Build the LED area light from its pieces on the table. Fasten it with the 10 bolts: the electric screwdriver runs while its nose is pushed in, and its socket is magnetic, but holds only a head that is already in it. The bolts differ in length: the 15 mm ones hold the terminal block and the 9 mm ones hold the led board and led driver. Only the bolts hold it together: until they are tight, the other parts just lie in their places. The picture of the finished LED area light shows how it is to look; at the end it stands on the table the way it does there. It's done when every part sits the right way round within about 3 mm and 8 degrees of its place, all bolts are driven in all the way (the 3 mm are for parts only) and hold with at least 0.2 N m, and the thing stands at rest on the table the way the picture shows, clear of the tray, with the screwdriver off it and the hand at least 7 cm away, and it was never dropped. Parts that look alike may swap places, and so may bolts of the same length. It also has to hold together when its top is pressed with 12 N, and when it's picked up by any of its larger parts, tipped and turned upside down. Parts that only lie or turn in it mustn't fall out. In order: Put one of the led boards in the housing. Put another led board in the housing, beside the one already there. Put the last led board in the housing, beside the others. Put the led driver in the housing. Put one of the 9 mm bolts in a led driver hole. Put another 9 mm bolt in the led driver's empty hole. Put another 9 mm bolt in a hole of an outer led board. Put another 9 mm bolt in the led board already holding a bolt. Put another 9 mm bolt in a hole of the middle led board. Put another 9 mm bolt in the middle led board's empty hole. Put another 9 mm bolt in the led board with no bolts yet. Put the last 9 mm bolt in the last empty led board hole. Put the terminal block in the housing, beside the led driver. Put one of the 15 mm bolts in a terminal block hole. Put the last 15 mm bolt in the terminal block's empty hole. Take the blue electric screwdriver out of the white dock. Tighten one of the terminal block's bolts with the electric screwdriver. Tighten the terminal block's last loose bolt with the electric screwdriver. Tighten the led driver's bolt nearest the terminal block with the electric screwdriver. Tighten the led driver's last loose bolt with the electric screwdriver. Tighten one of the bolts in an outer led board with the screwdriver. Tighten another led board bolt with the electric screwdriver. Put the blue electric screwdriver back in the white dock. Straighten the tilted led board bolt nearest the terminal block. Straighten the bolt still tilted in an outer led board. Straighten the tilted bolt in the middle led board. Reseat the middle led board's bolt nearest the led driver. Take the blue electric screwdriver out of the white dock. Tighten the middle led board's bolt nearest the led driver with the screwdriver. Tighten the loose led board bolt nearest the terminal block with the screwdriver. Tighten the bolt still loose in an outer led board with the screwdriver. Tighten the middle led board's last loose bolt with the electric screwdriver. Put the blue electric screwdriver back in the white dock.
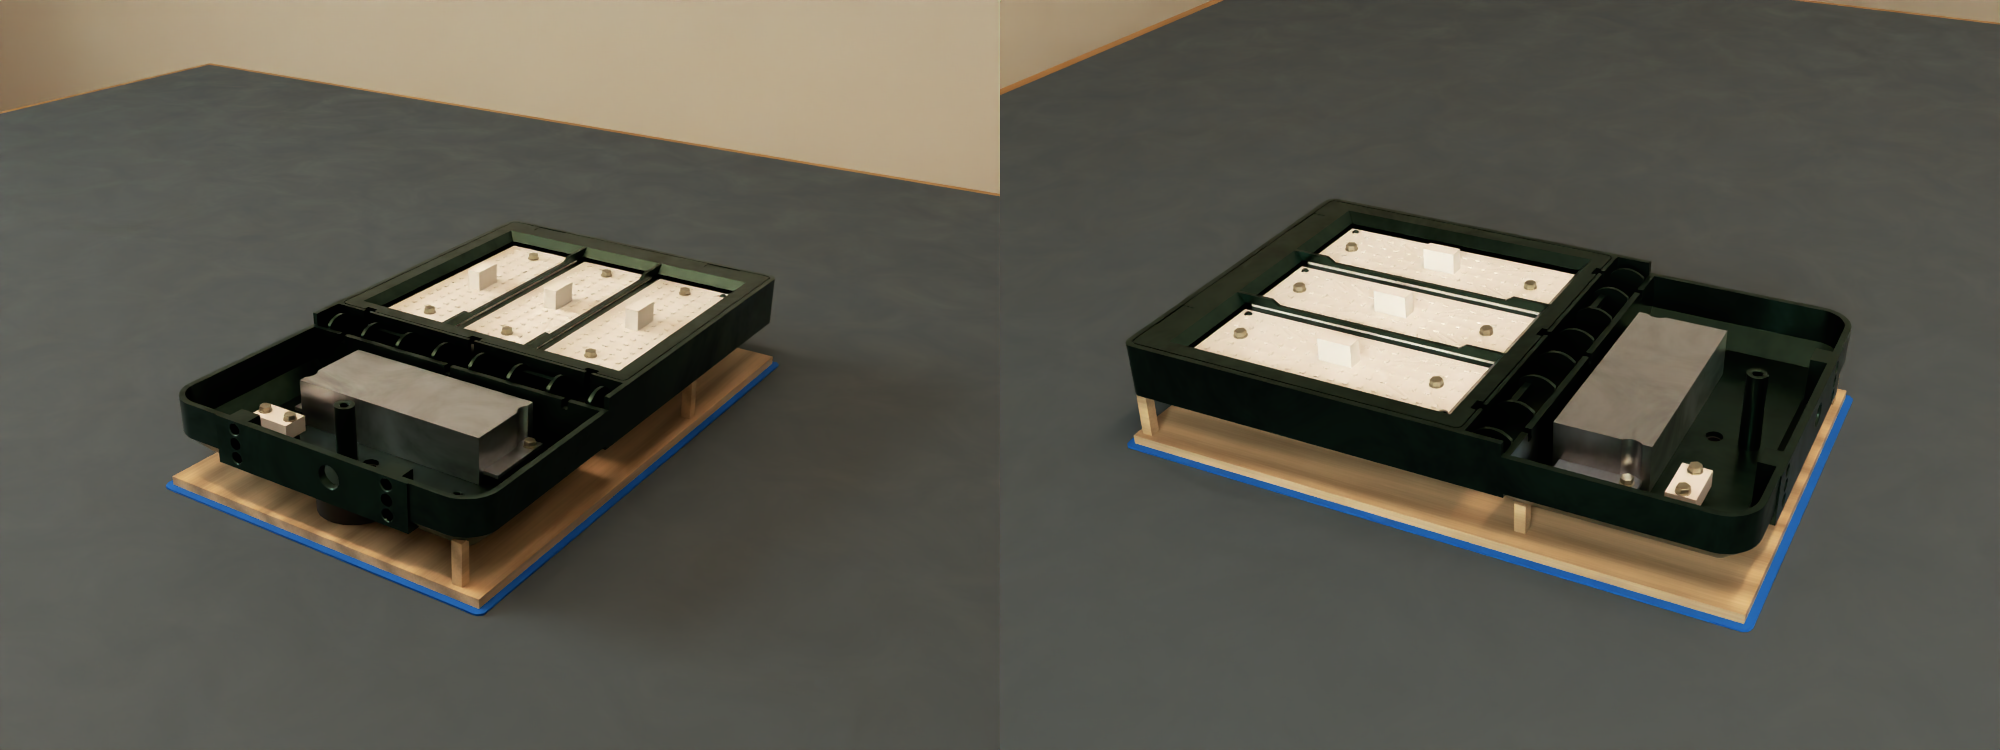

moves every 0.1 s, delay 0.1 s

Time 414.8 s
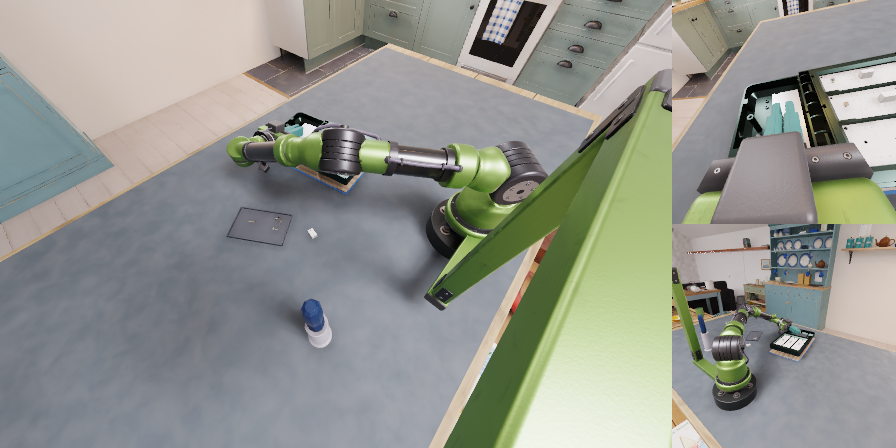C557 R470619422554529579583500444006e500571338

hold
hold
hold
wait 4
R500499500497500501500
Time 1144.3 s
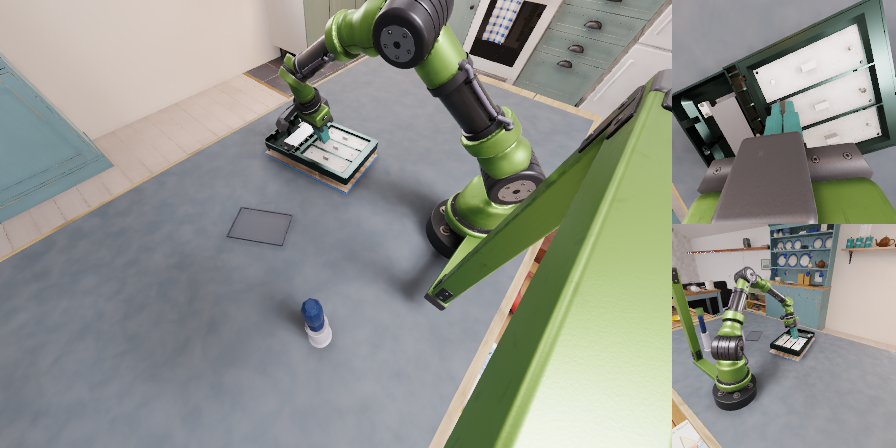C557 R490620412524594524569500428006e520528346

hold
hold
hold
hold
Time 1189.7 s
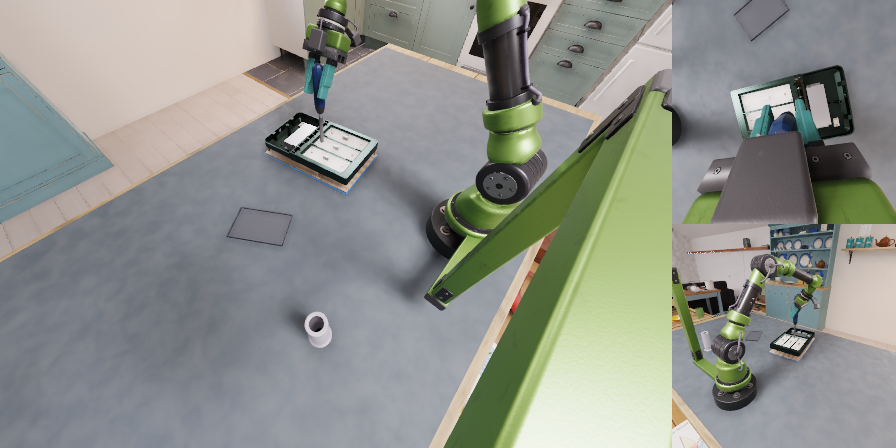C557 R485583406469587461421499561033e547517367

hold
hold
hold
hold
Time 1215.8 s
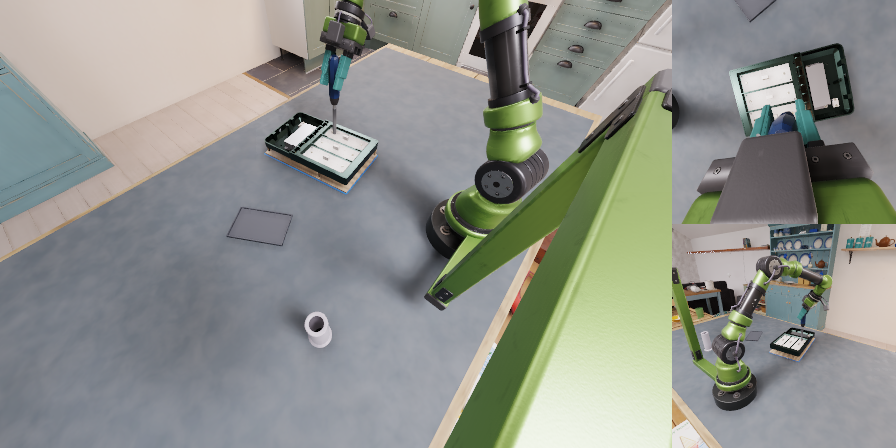C557 R495583416469587462421499561033e550518371

R501491500
R500491500
R498492502
R496494503
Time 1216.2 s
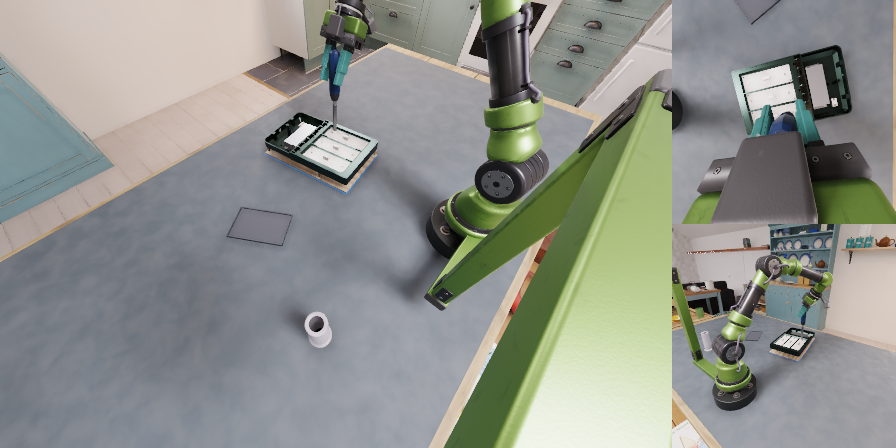C557 R495579416469587462421499561033e550518371

R495497504
R494499503
R496500502
hold
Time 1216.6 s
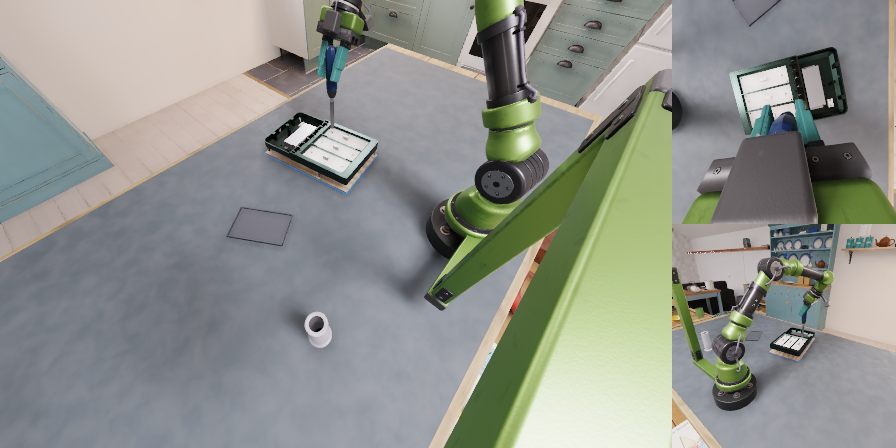C557 R493579417469587462421499561033e549519372

R500499501
hold
hold
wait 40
R501501502
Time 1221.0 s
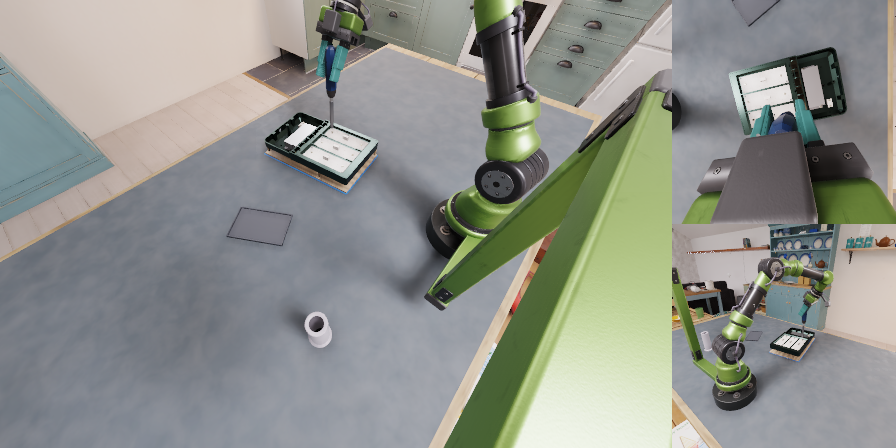C557 R493579417469587462421499561033e549519373

R503502504
R505503505
R506503505
R505504504e498502501
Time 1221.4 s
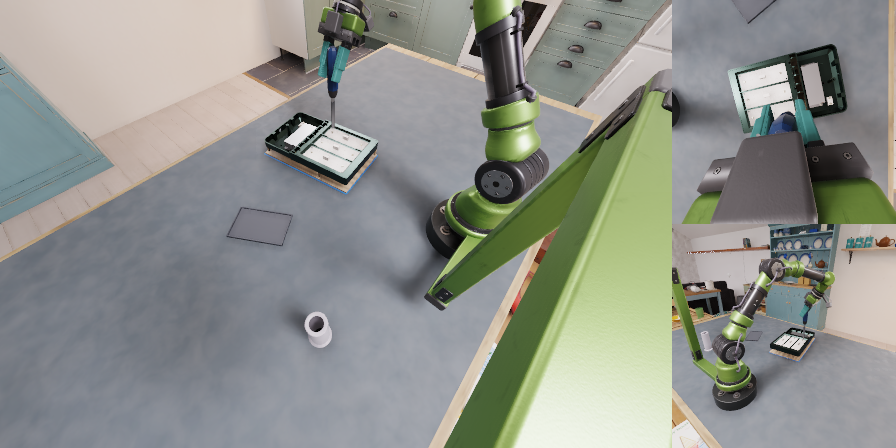C557 R494580419469587462421499561033e549520373

R503505503
R501504501
R500503501
R499503501
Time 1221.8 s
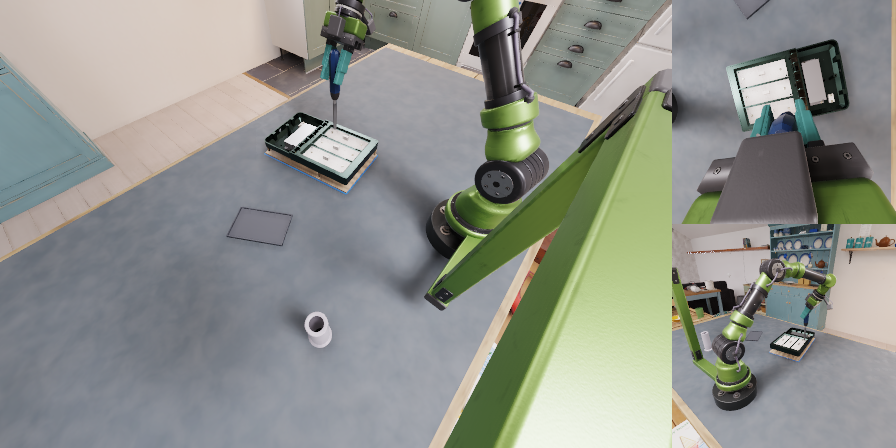C557 R495582420469587462421499561033e549520374

R499503500
R498501499
R498500499
R499500499
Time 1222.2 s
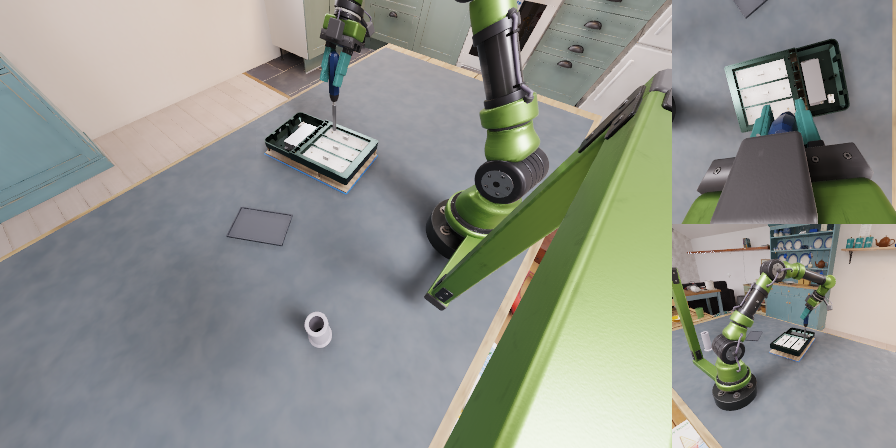C557 R495583420469587462421499561033e549520374

R499500499
R499499499
hold
hold
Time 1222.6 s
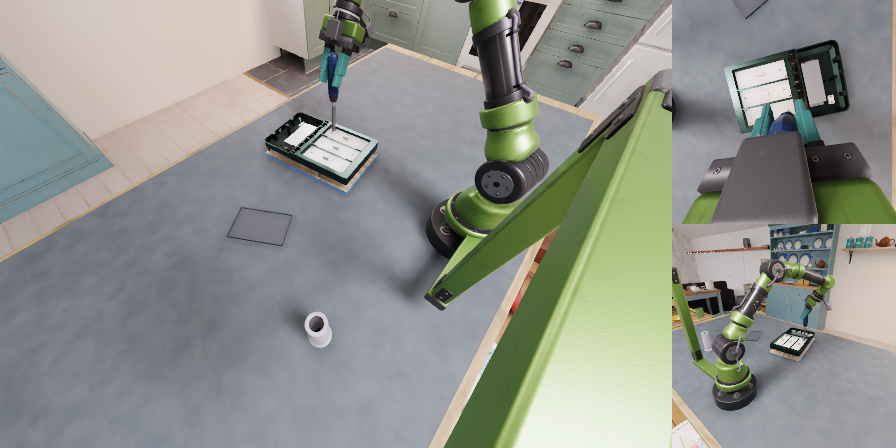C557 R494583419469587462421499561033e548520374

hold
R500499499
hold
R500500499
R500500499
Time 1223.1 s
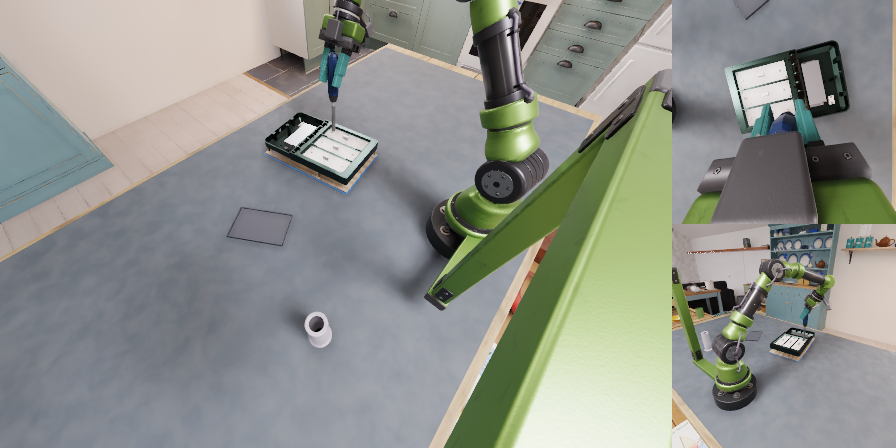C557 R494583419469587462421499561033e548520374

hold
hold
hold
hold
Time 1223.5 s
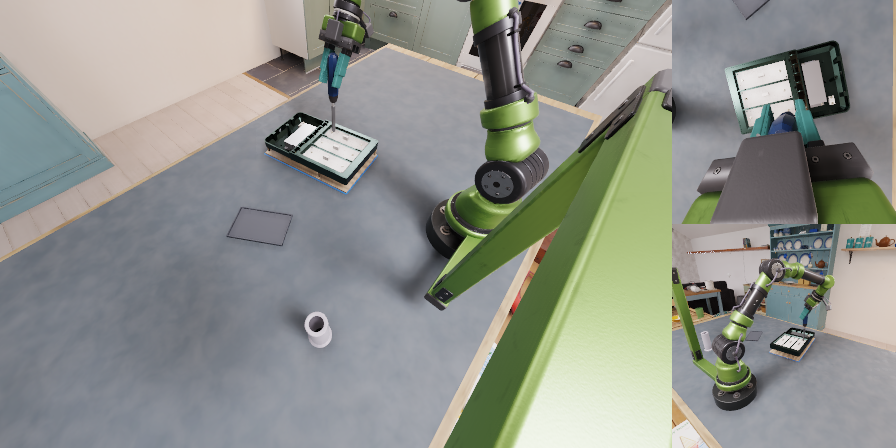C557 R494583419469587462421499561033e548520373

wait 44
R500499500
hold
R499499499
hold
hold
hold
hold
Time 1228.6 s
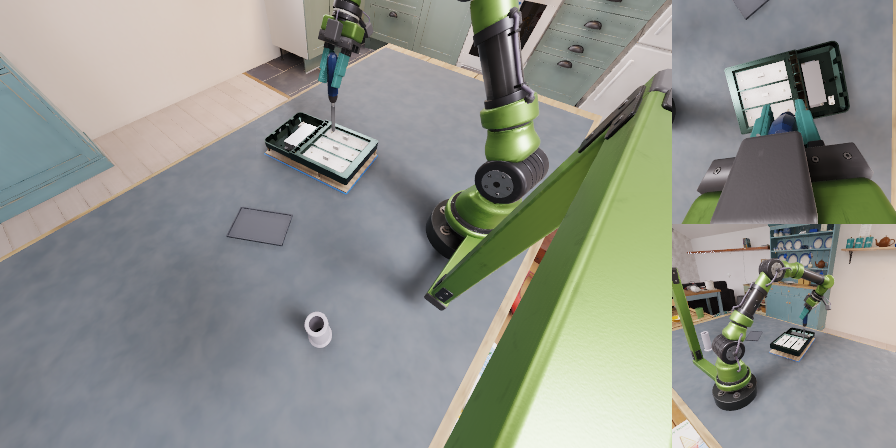C557 R494583419470587462421499561033e548520373

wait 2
R500498500
R500497501499500500500
R500495500
R500494499
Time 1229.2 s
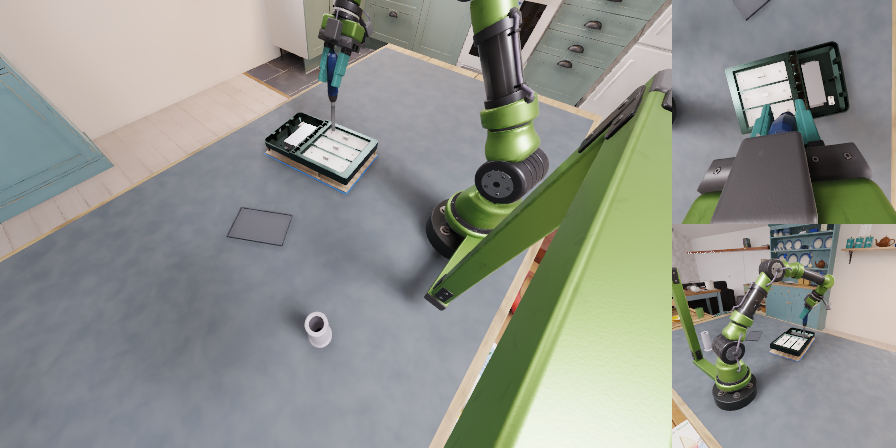C557 R494583419469587462421499561033e548520373

R499494497
R497497495
R497500495
R498502497
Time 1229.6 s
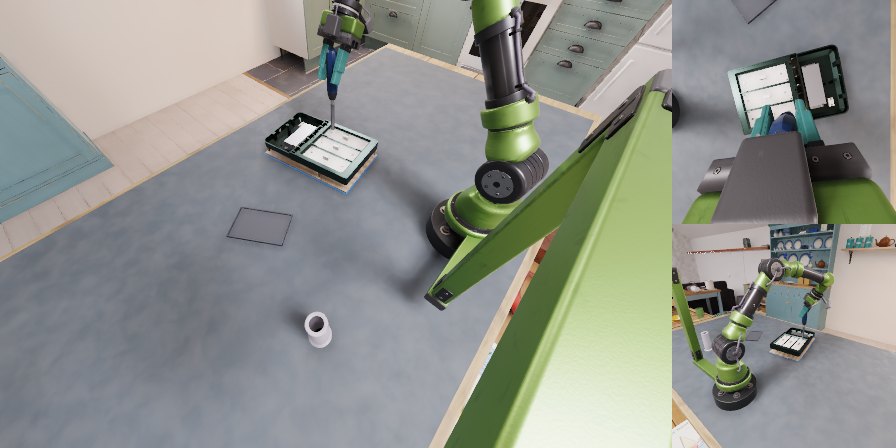C557 R493581418469587461421499561033e549519373

R499503499
R500503500
R500502500
R500501500
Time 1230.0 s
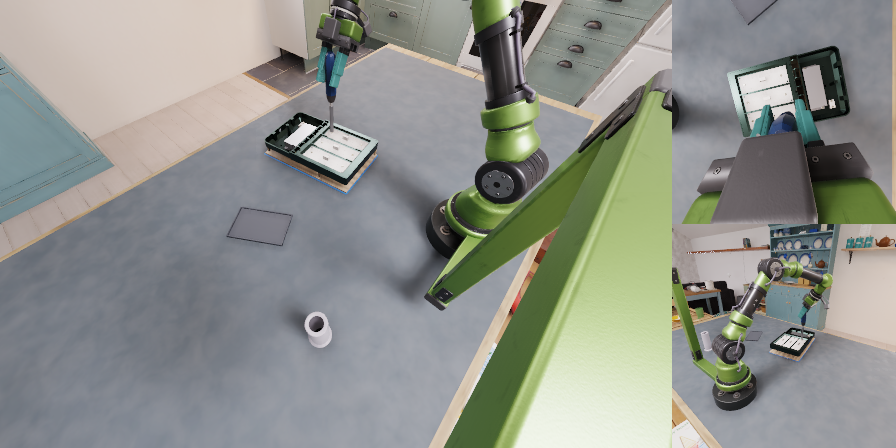C557 R493582417470587461421499561033e548519372

R500501500
hold
hold
R500501500
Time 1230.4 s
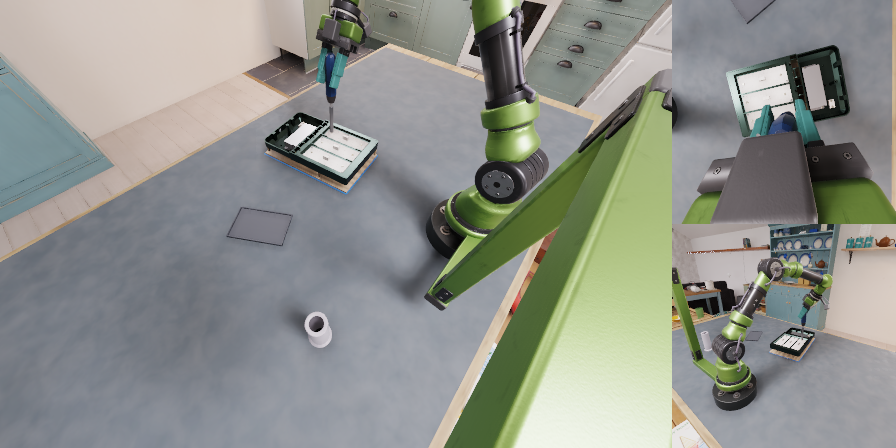C557 R493582417469587462421499561033e548519372

hold
R500502500
hold
hold
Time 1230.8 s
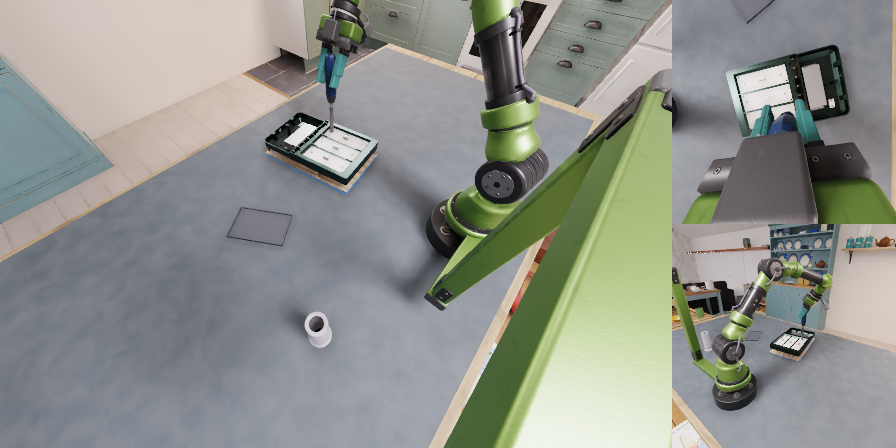C557 R493583417470587462421499561033e548519372

hold
hold
hold
hold
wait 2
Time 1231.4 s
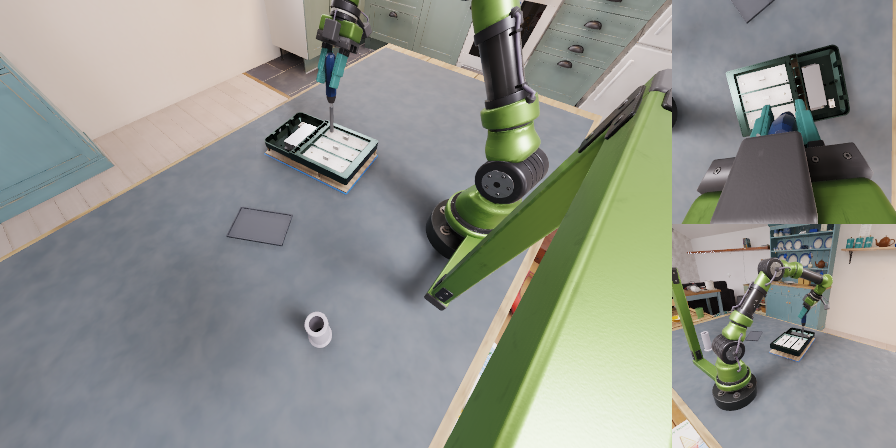C557 R493583417470587462421499561033e548519372

hold
hold
hold
hold
